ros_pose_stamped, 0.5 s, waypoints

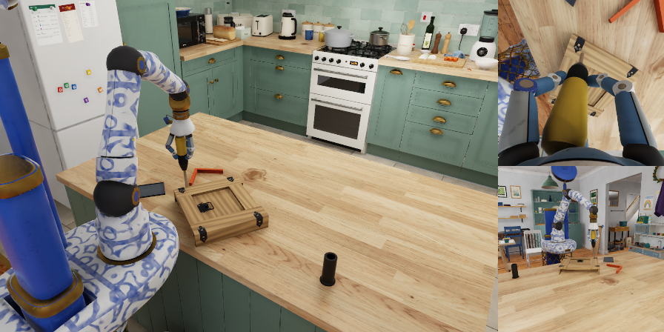R 474 175 223, -2 -1 -100, 82 -58 -1, 29, tips 0 -32 146, 16 9 145, -16 6 146. Base. Camera -385 -744 868, 71 51 -49, 58 -81 0
pose: {position: {x: 0.4741, y: 0.1753, z: 0.2229}, orientation: {x: 0.887, y: 0.461, z: -0.009, w: 0.002}}
gripper: {position: 0.0286}
thumb: {thumb_x: 0.0000, thumb_y: -0.0323, thumb_z: 0.1463}
index: {index_x: 0.0156, index_y: 0.0087, index_z: 0.1450}
middle: {middle_x: -0.0156, middle_y: 0.0059, middle_z: 0.1458}
base: {forward: 0.0000, left: 0.0000, turn_left: 0.000}

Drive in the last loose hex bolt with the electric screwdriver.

pose: {position: {x: 0.4740, y: 0.1752, z: 0.2242}, orientation: {x: 0.887, y: 0.461, z: -0.009, w: 0.001}}
gripper: {position: 0.0139}
thumb: {thumb_x: 0.0000, thumb_y: 0.0029, thumb_z: 0.1287}
index: {index_x: -0.0109, index_y: -0.0167, index_z: 0.1212}
middle: {middle_x: 0.0137, middle_y: -0.0139, middle_z: 0.1208}
base: {forward: 0.0000, left: -0.0001, turn_left: 0.000}
